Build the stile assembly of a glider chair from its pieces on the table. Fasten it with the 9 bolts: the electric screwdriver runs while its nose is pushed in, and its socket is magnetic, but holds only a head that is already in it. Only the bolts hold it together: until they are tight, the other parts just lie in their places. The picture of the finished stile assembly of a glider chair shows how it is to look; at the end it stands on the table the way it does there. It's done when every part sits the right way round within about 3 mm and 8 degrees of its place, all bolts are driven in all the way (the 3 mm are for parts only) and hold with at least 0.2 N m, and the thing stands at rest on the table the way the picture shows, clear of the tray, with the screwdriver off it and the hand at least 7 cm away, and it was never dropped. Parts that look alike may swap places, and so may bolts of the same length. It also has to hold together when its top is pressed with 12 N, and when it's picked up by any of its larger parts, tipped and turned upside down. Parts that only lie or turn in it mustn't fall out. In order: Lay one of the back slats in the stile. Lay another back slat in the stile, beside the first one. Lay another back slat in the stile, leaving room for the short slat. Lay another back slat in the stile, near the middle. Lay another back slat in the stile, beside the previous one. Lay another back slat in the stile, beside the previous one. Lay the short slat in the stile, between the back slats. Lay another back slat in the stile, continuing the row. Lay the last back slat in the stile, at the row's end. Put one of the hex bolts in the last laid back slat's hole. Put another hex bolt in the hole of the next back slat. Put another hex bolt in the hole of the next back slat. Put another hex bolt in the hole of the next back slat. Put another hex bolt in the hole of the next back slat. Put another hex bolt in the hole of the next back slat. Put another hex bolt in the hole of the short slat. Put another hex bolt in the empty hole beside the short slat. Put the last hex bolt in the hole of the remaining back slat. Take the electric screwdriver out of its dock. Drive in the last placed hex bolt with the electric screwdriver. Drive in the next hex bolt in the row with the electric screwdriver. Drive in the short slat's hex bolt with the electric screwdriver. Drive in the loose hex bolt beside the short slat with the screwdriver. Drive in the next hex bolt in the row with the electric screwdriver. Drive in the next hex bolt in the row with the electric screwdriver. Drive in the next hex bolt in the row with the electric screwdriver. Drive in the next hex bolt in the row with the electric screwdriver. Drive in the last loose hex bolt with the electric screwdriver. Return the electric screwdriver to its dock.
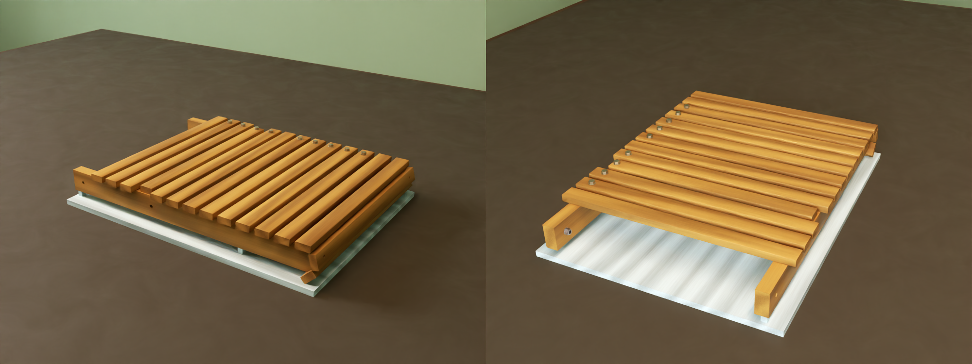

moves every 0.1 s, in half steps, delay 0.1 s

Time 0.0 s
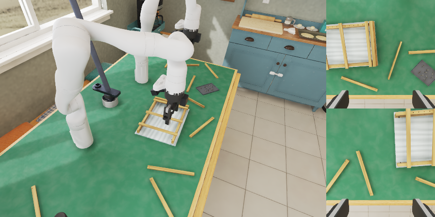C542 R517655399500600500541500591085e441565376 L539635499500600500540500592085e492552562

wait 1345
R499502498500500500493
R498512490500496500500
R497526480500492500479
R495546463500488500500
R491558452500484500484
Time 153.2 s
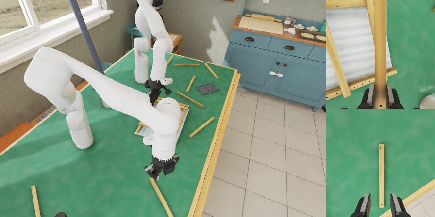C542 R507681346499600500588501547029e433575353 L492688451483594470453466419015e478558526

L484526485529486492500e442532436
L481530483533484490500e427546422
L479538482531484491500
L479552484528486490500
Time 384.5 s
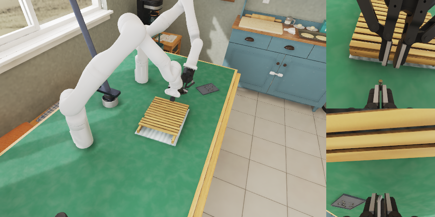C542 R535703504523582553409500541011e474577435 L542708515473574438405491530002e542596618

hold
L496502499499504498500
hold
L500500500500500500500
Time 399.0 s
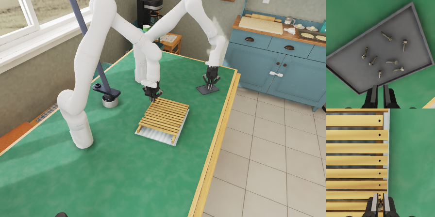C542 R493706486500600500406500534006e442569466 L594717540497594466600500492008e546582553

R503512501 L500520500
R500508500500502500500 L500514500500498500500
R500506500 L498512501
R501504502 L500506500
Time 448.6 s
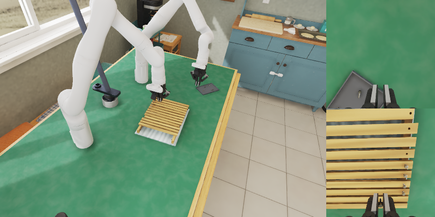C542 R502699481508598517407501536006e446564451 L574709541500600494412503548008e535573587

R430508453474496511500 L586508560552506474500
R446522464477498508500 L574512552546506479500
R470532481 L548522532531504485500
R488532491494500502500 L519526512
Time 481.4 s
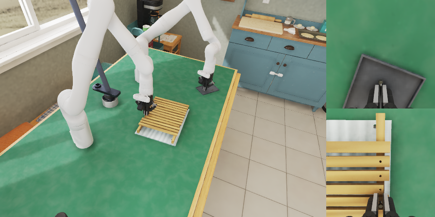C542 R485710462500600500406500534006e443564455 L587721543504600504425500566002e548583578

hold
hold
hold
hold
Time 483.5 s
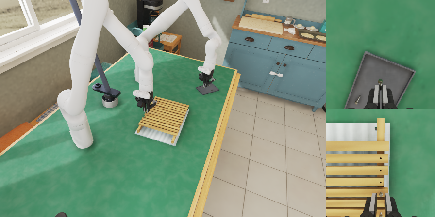C542 R486704463501600502406501534011e438561453 L586713542503600502425501566002e543578579

R560494548521502492500 L420494450464486517500
R572492557524502489500 L408492446459484521500
R577490559526504489500 L404490441456482525500
R578488563528504490500 L403486438456482527500
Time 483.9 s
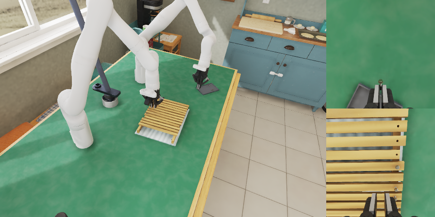C542 R497703472507599514406501535011e444563451 L571712533493598480418505557002e540578591

R580490562528504490500 L400484436457482528500
R579488565528504490500 L402484436458484530500
R580488567528504490500 L410488441460486530500
R581488564528504490500 L433496456468490522500
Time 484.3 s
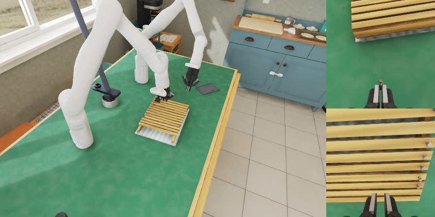C542 R513700485514594532408501538011e453566446 L551709520479585452411504545002e540587609

R580492562528502490500 L456506472480494516500
R574500558526502490500 L480508486490496508500
R562508554521502492500
R540516541513502495500
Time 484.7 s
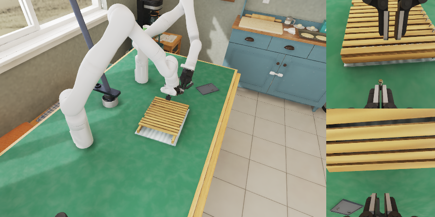C542 R530699498521585548408500540011e465572441 L541709514473574438408500540002e544599619

R520520527
R509518512
hold
hold
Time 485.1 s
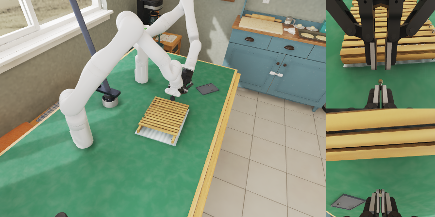C542 R535703505523582552409499541011e472577441 L541709514473573438408500540002e544599620

R500500500502500499500
R498500501
hold
hold
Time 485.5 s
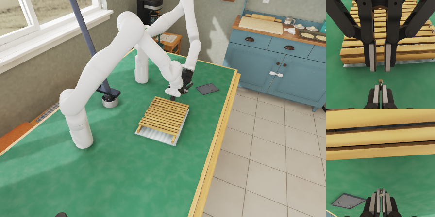C542 R536703505523582553409500541011e472577440 L541709514473573438408500540002e544599620

hold
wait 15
R503508503
R505516509
R504522511
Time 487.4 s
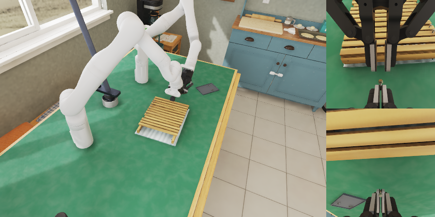C542 R536703505523582553409500541011e473577440 L541709514473573438408500540002e544599620

R504516511
R503512508
R502508506
hold
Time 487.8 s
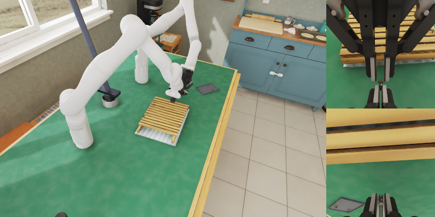C542 R537707507523582553409499541011e475580441 L541709514473573438408500540002e544599620

R500502500499500498496
hold
hold
hold
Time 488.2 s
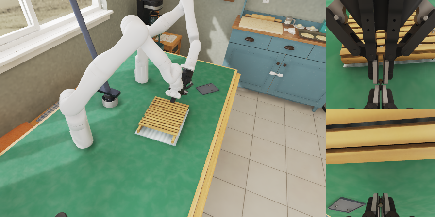C542 R537707507524582553409500541006e476580441 L541709514473573438408500540002e544599620

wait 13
L500500500500500500503
hold
hold
hold
hold
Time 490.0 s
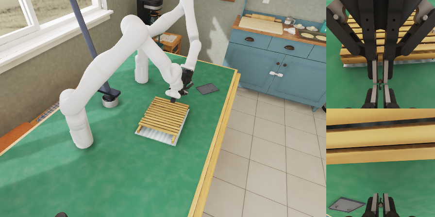C542 R537707507524582553409500541006e476580441 L541709514473573438408500540008e544599620

L503492508
L505484515
R497488492 L509480520
R492474484 L508482516
R475468467494500502500 L518488515507492508500
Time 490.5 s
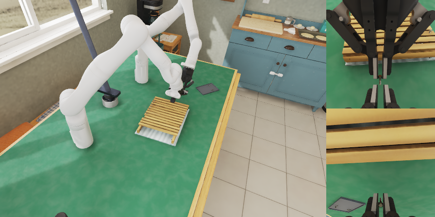C542 R536707507524582553409500541006e475580441 L541707516473573438408500540008e541598622

R452478450487498505500 L529498515516478515500
R436486440482496509500 L544504520525464523500
R432490437477498508500 L554508525534454528500
R427494435476498509500 L559508527536450529500
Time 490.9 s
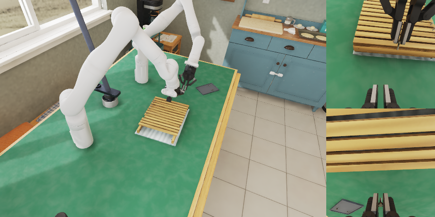C542 R528701497521586547408501540006e466572441 L547706520475577442404487525008e539591617

R423496435476496509500 L556506526536448527500e496438397
R428496431474498510500 L556506524534448524500e492438386
R429494434476498511500 L555502522532450518500
R432494437476496511500 L551504522530452517500
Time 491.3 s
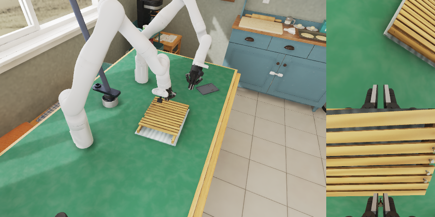C542 R513700483515594532408502538006e453565444 L559707525478586453407467483008e539579597

R434496437476496509500 L548502521527452516500
R433496439476498509500 L545504520526454514500e498482424
R430496436476498509500 L548504521528452511500e497482405
R425496436476496511500 L550504520528450511500e498486394
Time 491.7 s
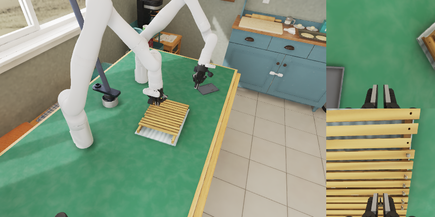C542 R499699470509598517407502536006e442561446 L570708530482591464425463445008e538575582

R432506442478498510500 L549504523527448509500e496494391
R441520449480498509500 L548506521526448507500e498502390
R460532468485498505500 L551508522525448506500e500512389
R482534485 L552510521525446506500e504522388
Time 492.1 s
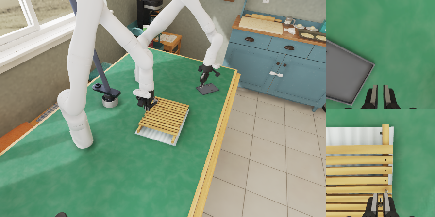C542 R485700458502600503406501534006e436559448 L580709535486596475454472416008e538574561

R495522498 L551510524527446503500e504530390
L551508524526444501500e503538390
R500502500 L552510526525442499500e504550390
L551514524523442498500e508562393
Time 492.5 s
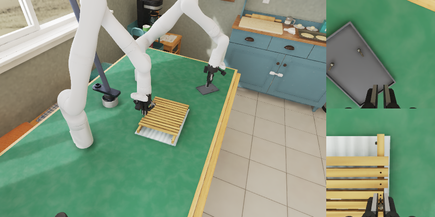C542 R483704456501600500406501534006e438560450 L591710539491599488492487401008e539580538

L538520518518458498500
L521528511510478498500
L508524504504492499500
L501512502
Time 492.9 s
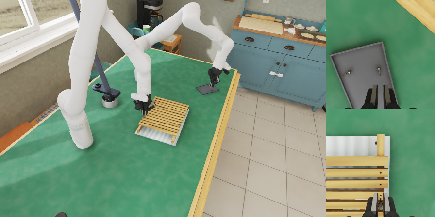C542 R483705456501600500406501534006e438560450 L599713543494600498523499403008e541590523

hold
hold
hold
hold
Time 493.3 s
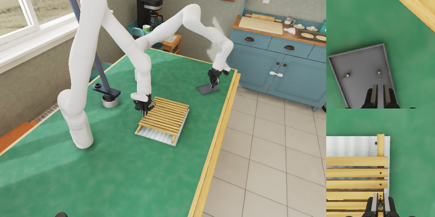C542 R483705456501600500406501534006e438560450 L599715543495600498524500403008e542591523

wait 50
R500504500 L500504500500496500500
R501510502501500502500 L503512501502492499500
R501514504 L503520501502488499500
R504512505 L502522499500486500500
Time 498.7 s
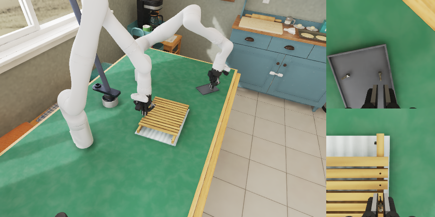C542 R483706456500600500406500534006e439561451 L599717543495600499527500404008e542591523

R501510504 L503520501500488500500
R501508502 L503518501
L502512499500498500500
R500504500 L500510500500498500500
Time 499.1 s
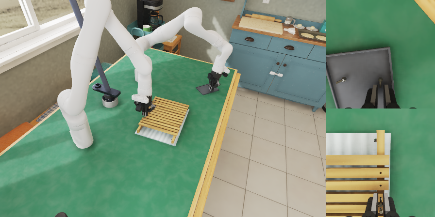C542 R483708457500600500406500534006e441562452 L599721543495600499534500406008e544594522

R500504500
R500506500 L500504500
hold
hold
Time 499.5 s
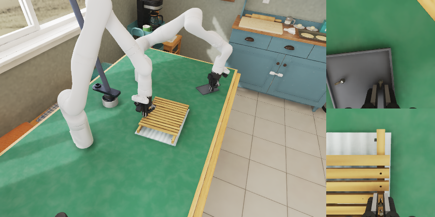C542 R483709457500600500406500534006e442563452 L599721543495600499535500406008e544595522

hold
hold
hold
Le506480540
hold
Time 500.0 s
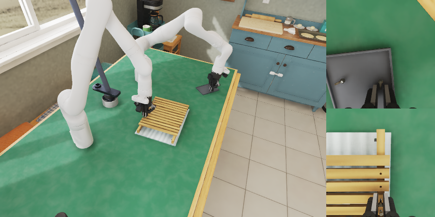C542 R483709457500600500406500534006e442563453 L599721543495600499535501406008e544595522

hold
hold
hold
R500502500 L500504500500500500497
R500504500
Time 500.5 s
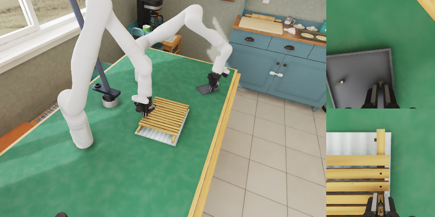C542 R483709457500600500406500534006e442563453 L599721543495600499535500406008e545592527

R500506500
R500508500
R498508501500500500505
hold
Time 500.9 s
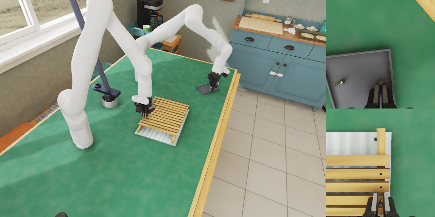C542 R483710457500600500406500534006e443563453 L600721543495600499535500406002e545592527

hold
hold
hold
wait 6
Le505488532
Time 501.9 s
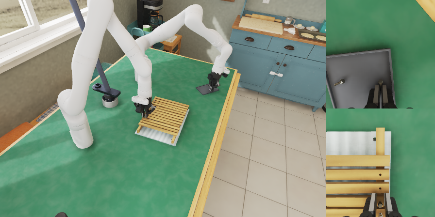C542 R483711457500600500406500534011e443563453 L600721543495600499535500406002e545592527

hold
L498502501
hold
hold
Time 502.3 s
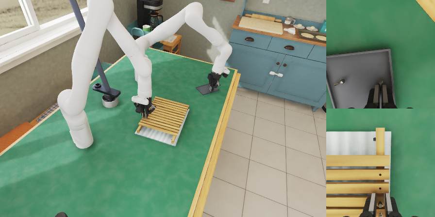C542 R483711457500600500406500534011e443563453 L600721543495600499535501406002e545590531

hold
R500498500 L498500501
R500486500 L498486501
R500474500 L497468499
R502468499 L501456497
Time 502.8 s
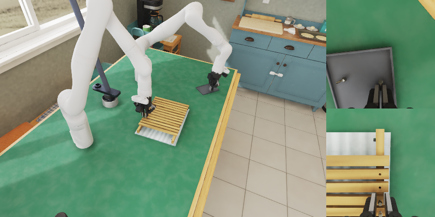C542 R483709457500600500406500534011e442563453 L599720543495600499535501406002e545590531

R503472501 L499462498500502500500
R515482512504500499500 L490476497496512501500
R529492526509502497500 L479488490491526503500
R549494542517502494500 L465496485486538503500e496474546
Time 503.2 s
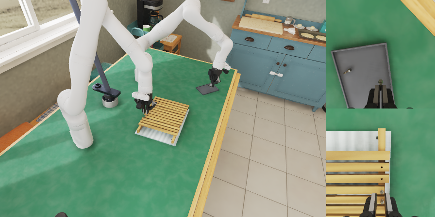C542 R484704458501600501406500534011e438560450 L599713543495600498531499405002e542585532

R565494555521502492500 L458496479484546502500
R578490563524504489500 L457494475481550501500
R580492569526504490500 L455494476478552499500
R583492570528504490500 L456496478478550497500
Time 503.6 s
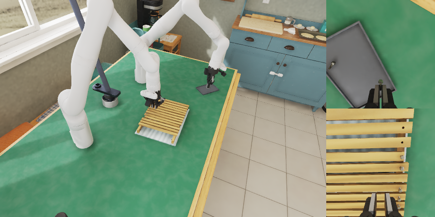C542 R499702471507598516407501536011e444562448 L589712538491599487496487401002e540580541

R583492570527504488500 L456494478480548497500
R580492569527504488500 L456494478480548497500
R580492569528502490500 L456496480479546495500
R580490569528502490500 L459498481478546493500
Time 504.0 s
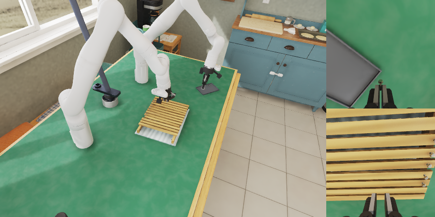C542 R516701485515593534408501538011e454566444 L580711533487596477461474412002e539576551

R579490571528504490500 L458496477478546491500
R573496567524504491500 L458496477478544491500
R564506560521502492500 L458496477478542491500
R542516544515502495500 L458496479477542489500
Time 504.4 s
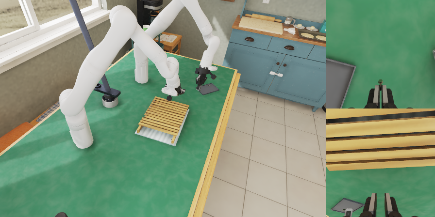C542 R531700499521585549409500540011e466572440 L571711529484593467433465435002e538573561

R519522529 L460496478476542487500
R505518515 L458494479476542487500
L456496480476542487500
L457496482476540486500
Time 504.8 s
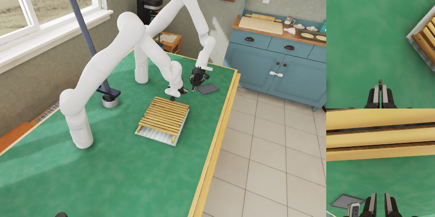C542 R536703505523582553409499541011e473577440 L563710524480589458414464465002e538573570

L457496482475538484500
L459494481475538484500
L459494481475538484500
L461496480474538482500
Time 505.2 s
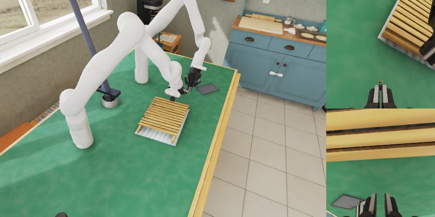C542 R536703505523582553409499541011e473577439 L554709520477583449404472497002e538575581

R500500500 L459496481473538480500
L458496479473536478500
L458496479473534478500
L466504483479528482500
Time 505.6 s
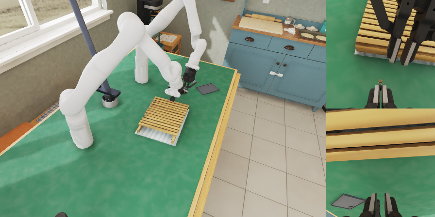C542 R536703505523582553409500541011e473577439 L545708515474576441405489528002e540579593

L477510489484518487500
L490508495491510493500
L496504499
hold
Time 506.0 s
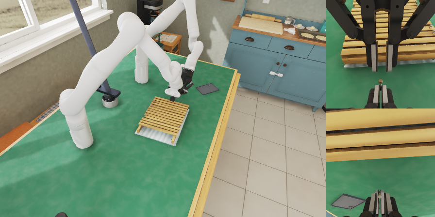C542 R536703505523582553409499541011e473577439 L541709513473572437408501540002e543585601

hold
L500500500
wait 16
R501504502
R505512507498498501500
R506518511
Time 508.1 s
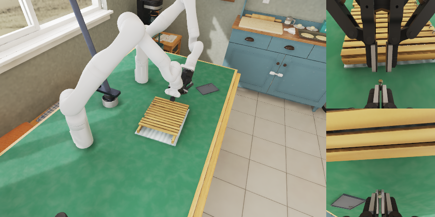C542 R536703505523582553409500541011e473578439 L541709513473572437408500540002e543585601

R506518511
R506514504499500498500
R502510506
R501504504
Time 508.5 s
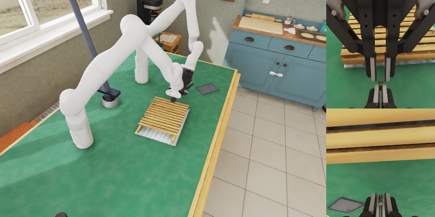C542 R537707507523582552408500540011e475580441 L541709513473572437408500540002e543585601

R501504502
R500500500500500500496
hold
R500500500
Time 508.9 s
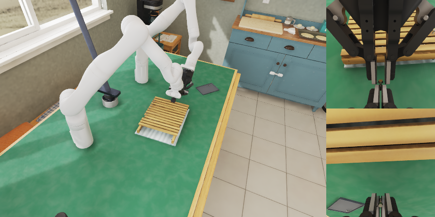C542 R537708507523582552408500540011e476581441 L541709513473572437408500540002e543585601

hold
R500500500500500500497
hold
hold
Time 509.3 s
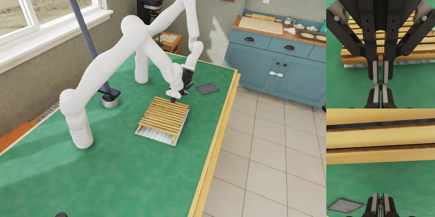C542 R537708507523582552408500540006e476581441 L541709513473572437408500540002e543585601

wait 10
L500500500500500500503
hold
hold
hold
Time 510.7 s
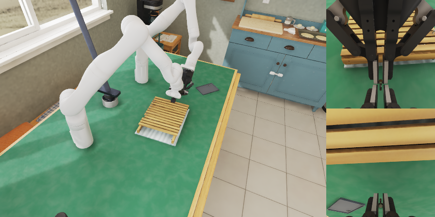C542 R537708507523582552408500540006e476581441 L541709513473572437408500540008e543585601

L501496504
L504488511
R499494496 L509480518
R493480488 L509478518
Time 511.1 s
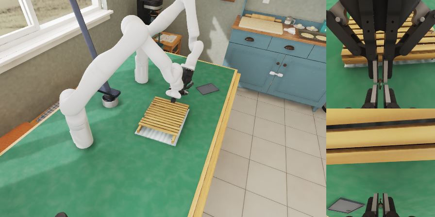C542 R537708507523582552408500540006e476581441 L541708514473572437408500540008e542584601

R483470472496500501500 L513484517505498502500
R462472450489500504500 L522494520514492508500
R440482435483498506500 L532500524522488513500
R426490427479498508500 L545506535532482518500e496466408
